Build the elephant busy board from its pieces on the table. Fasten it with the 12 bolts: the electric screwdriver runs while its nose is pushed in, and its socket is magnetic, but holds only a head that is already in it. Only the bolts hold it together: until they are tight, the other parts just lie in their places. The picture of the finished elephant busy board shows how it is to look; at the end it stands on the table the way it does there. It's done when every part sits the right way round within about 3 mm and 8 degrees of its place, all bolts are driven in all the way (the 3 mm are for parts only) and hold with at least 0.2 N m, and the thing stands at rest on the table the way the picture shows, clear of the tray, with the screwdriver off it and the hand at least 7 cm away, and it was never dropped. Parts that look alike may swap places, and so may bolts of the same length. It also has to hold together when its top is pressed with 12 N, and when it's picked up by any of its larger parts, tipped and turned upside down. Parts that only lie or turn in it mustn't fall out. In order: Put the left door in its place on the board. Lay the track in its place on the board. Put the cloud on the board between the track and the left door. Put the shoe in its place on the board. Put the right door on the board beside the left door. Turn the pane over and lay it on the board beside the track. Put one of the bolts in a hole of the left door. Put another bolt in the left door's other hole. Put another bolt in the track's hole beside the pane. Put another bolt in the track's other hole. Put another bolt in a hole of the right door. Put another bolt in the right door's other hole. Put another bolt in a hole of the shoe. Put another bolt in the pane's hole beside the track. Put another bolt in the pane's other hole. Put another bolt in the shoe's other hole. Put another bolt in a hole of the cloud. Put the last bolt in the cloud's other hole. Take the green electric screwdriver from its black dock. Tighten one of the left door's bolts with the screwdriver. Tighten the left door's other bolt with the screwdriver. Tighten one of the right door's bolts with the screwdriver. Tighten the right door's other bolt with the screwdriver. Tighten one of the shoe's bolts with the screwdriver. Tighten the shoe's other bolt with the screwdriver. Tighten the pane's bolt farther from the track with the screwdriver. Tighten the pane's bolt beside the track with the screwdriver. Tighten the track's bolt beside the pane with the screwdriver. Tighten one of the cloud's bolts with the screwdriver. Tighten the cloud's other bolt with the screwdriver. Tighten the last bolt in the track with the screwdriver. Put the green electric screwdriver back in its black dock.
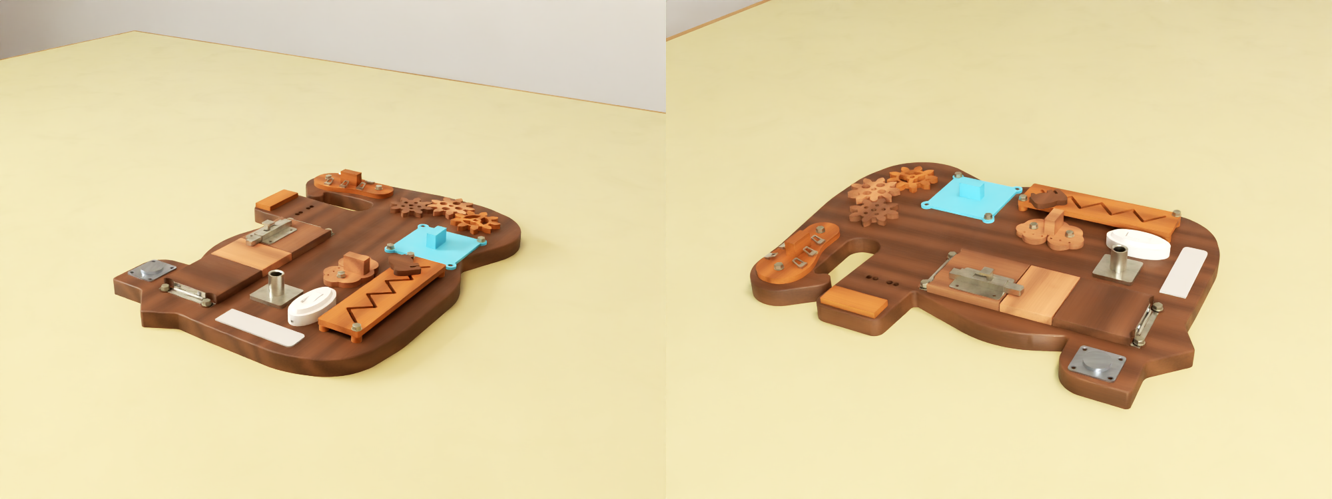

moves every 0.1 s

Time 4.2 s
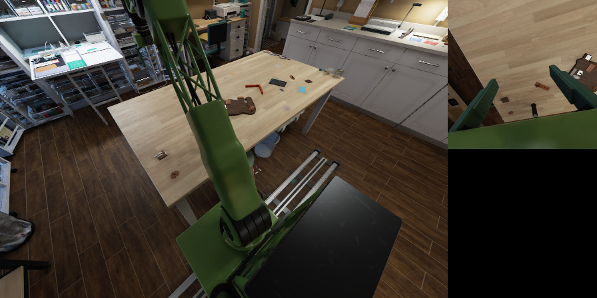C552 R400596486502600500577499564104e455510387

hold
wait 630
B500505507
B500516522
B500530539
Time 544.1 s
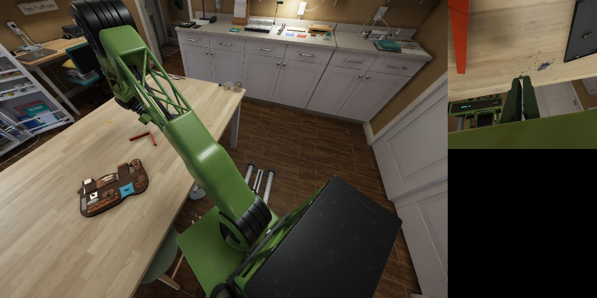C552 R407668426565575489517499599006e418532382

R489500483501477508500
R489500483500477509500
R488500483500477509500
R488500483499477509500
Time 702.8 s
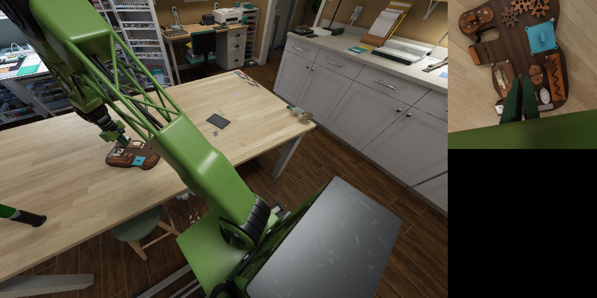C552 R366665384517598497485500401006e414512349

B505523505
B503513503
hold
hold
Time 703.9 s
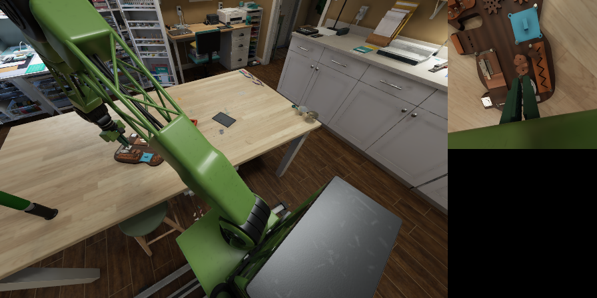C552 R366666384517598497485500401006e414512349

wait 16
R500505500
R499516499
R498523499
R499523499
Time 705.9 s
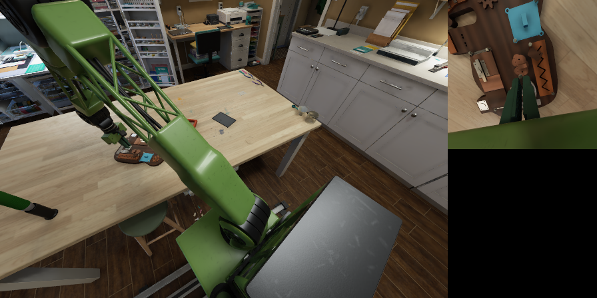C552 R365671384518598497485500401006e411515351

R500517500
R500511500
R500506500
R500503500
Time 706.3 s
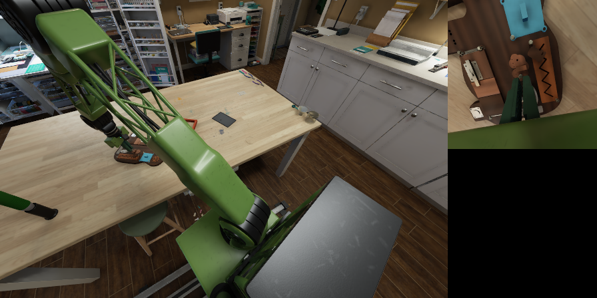C552 R365677384517598497485500401006e408518352

hold
hold
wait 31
R500501500
R499501500
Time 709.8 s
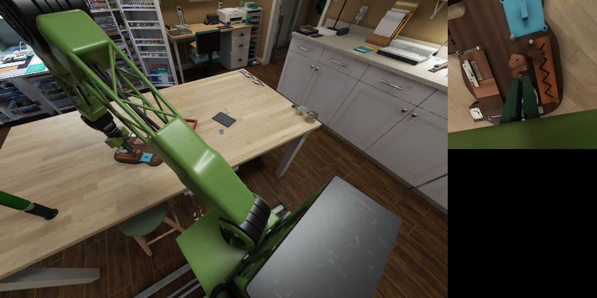C552 R365677384517598497485500401006e408519353

R499502500
hold
R500501500
R500501500
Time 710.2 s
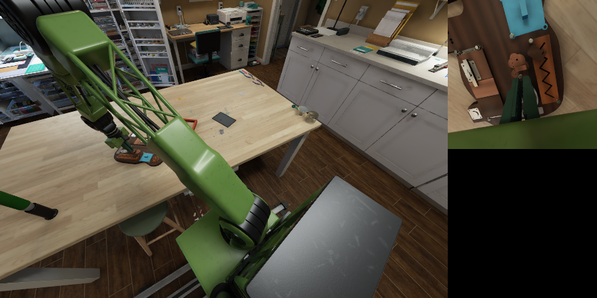C552 R365678384517598497485500401006e408519353

R500502500
hold
R500502500
R500502500
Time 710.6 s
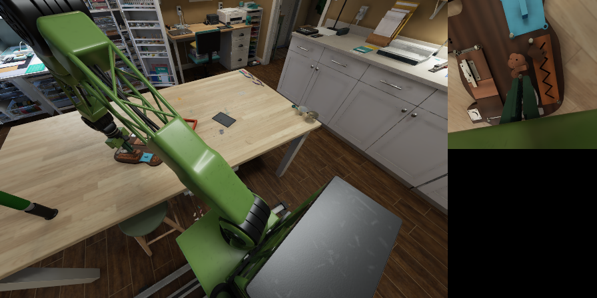C552 R365678384517598497485500401006e407519353

R500503500
hold
R500502500
hold
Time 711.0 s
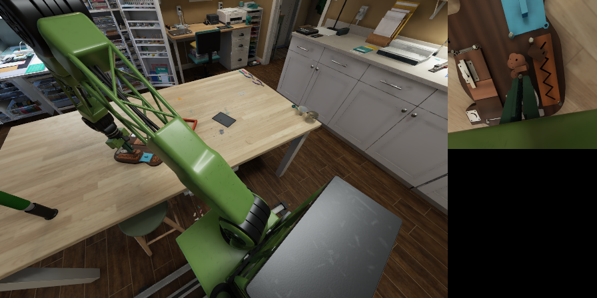C552 R365679384517598497485500401006e407520353

R501501500
R501501500
R500502500
R500500500
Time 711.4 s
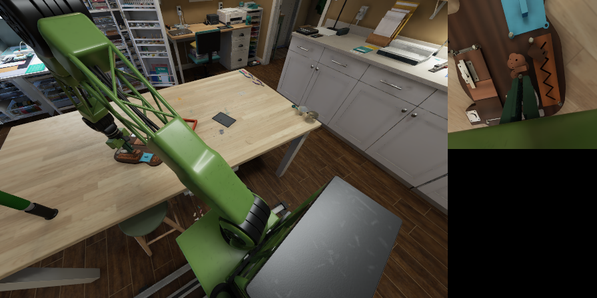C552 R365679384517598497485500401006e407520353

hold
hold
hold
hold
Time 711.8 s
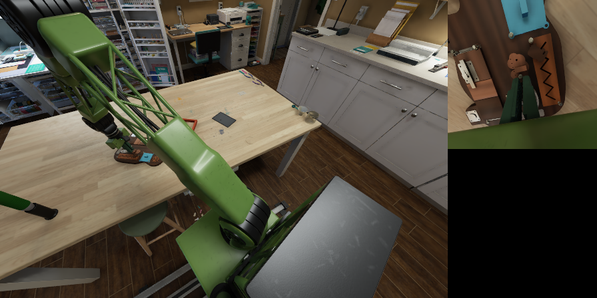C552 R365679384517598497485500401006e407520353

hold
hold
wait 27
R500500500500500500514
R501500500500500500506
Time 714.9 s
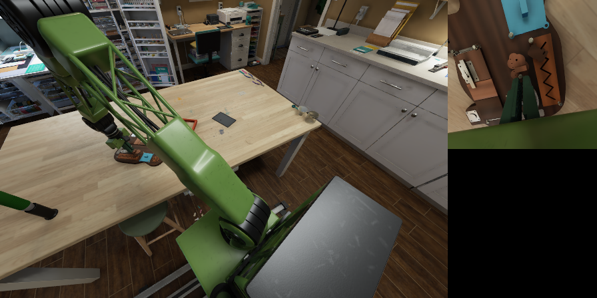C552 R365679384517598497485500401006e407520353

hold
hold
hold
hold
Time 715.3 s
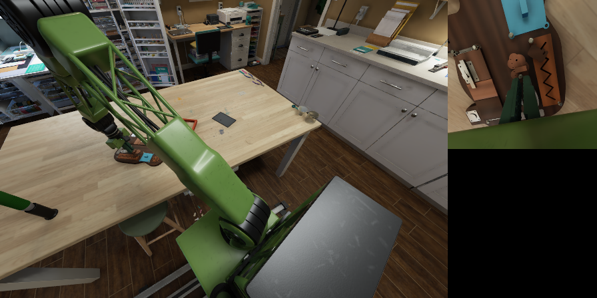C552 R365679384517598497485500401013e407520353

hold
hold
hold
hold
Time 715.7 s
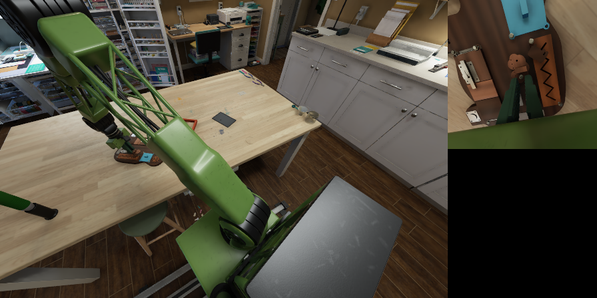C552 R365679384517598497485500401012e407520353

hold
hold
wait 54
R500498500
R500487500
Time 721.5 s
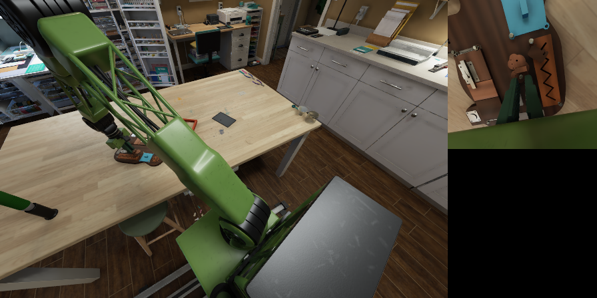C552 R365679384517598497485500401012e407520353

R500476500
R500473500
R500478500
R500488500
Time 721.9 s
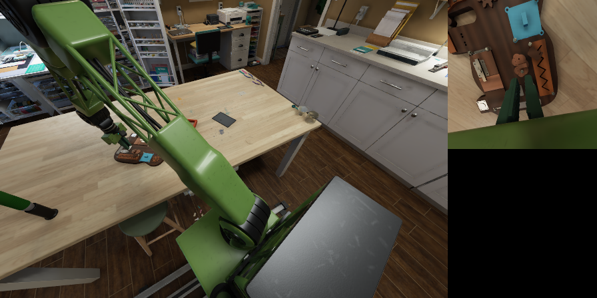C552 R365670384517598497485500401012e412514350

R500495500
hold
hold
hold
B499496490
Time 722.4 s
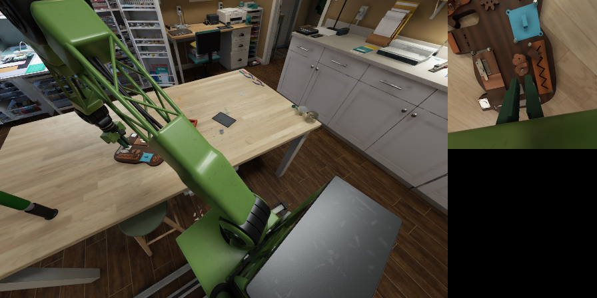C552 R365668384517598497485500401012e413513350

B498489473
B497482456
B496477446
B496477445
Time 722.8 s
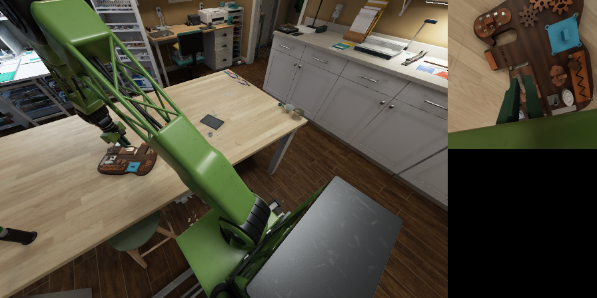C552 R365668384517598497485500401012e413513350

B498481453
B500488470
hold
hold
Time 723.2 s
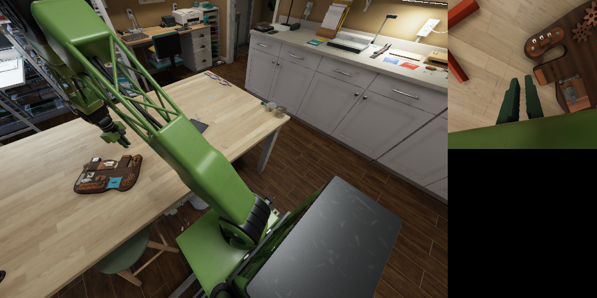C552 R365668384517598497485499401012e412513350

hold
hold
hold
hold
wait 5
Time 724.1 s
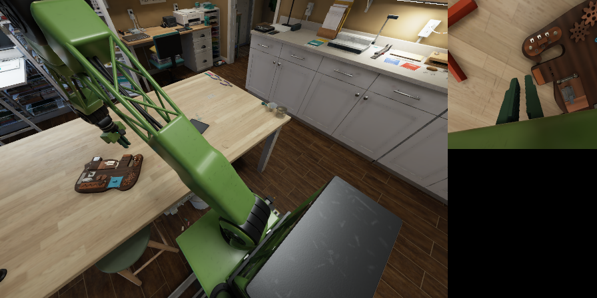C552 R365668384517598497485500401012e413513350

R505500503500498500500
R516501510500494501500
R528503519500490502500
R536504525500486503500
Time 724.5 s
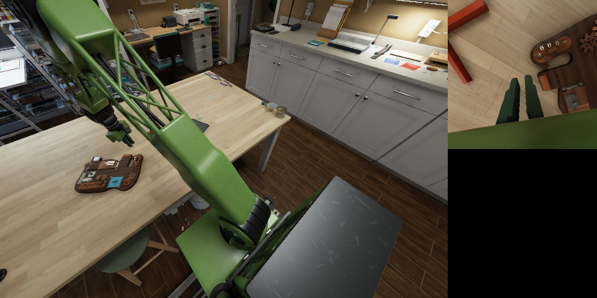C552 R370668387516599498491499400012e416512353

R540504528500484503528
R542503528500483503500
R543504529500483503500
R543504529500484502500
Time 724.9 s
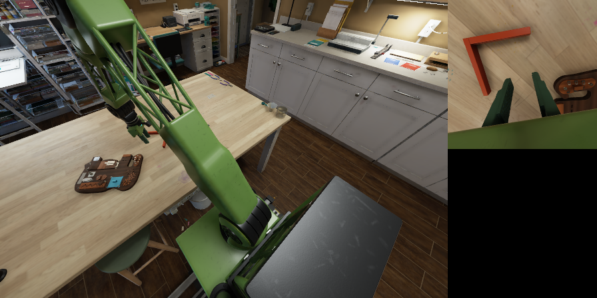C552 R390670400511599502518499402041e427508361

R543504528499484502500
R543504528499483502500
R543504528499483503500
R543504528499484503500
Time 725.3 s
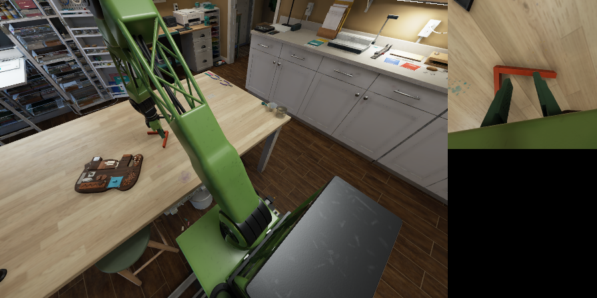C552 R409672412507600502542499409040e439507371

R543504528499484502500
R542504528499483502500
R542505528499483502500
R542505528498484502500
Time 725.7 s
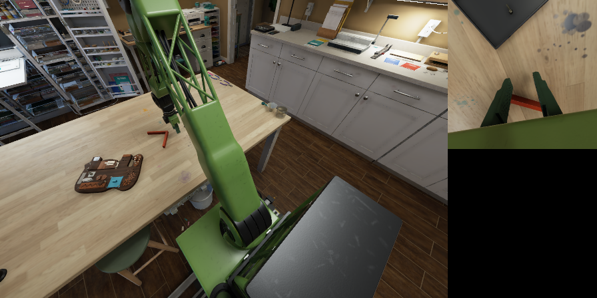C552 R427674424503600502563499422040e452507381

R541504527498484502500
R539503526498485501500
R534503523499487501500
R525503517499490501500
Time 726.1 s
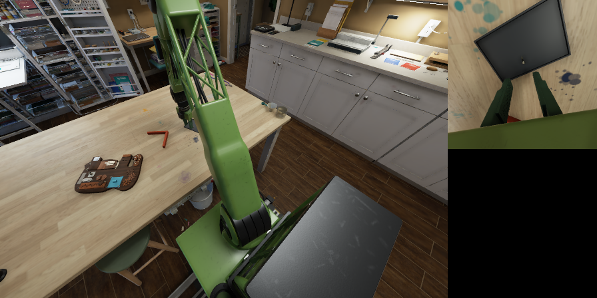C552 R444676435500600499578499438040e465508389

R516502510499494500500
hold
hold
R500499500
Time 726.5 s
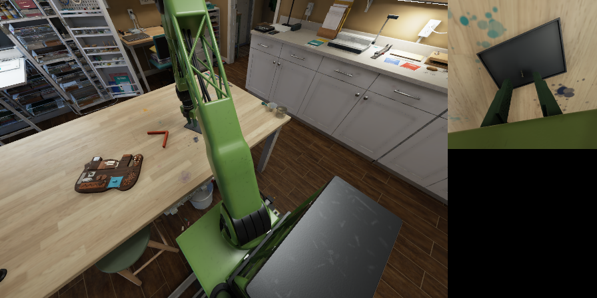C552 R448676438500600498582499442040e468509392

hold
hold
hold
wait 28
R500504500500499500474
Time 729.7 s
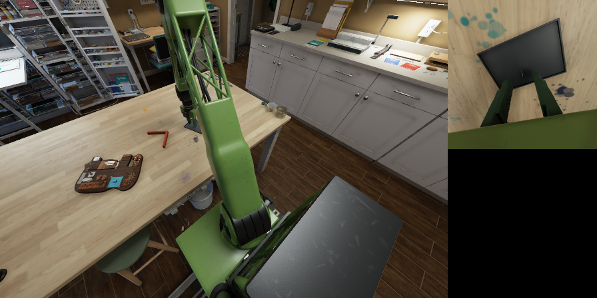C552 R448676438500600498581499442040e468509392

R500511499501499501500
R500514499
R500512499
R500509500
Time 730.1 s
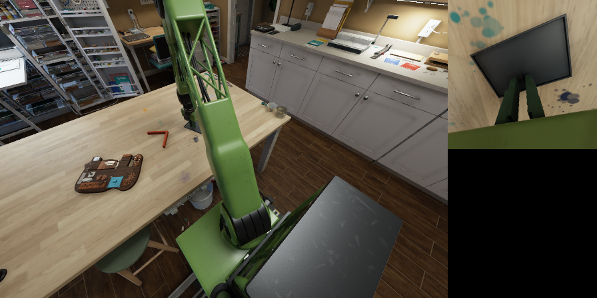C552 R448681437500600499582500443014e467512395

R500506500
R500503500
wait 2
R500500500
hold
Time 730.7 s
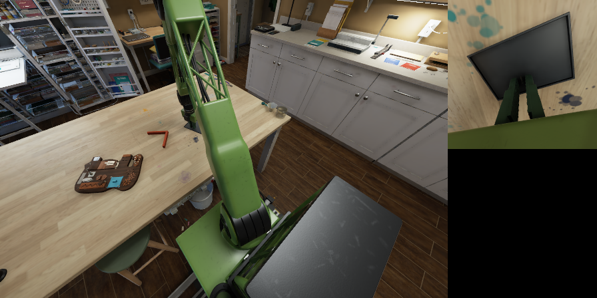C552 R448683437500600499582500443014e466513396

R500500500500500500486
hold
hold
hold
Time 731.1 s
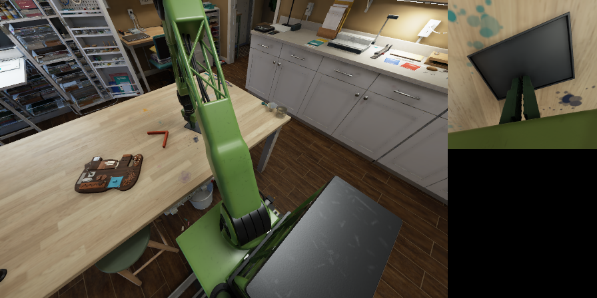C552 R448683437500600499582500443006e466513396

hold
hold
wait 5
R500500500500502500500
R500498500500508500500
